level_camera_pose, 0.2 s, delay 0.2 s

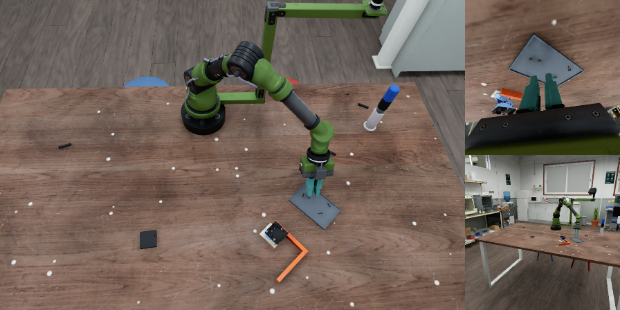R 285 955 433, 4 89 -45, 100 0 9, 14. Camera 1013, 2 86 51, 100 -2 0
R571739358504589455600500509014

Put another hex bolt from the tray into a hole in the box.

R571741359505583445600500509014
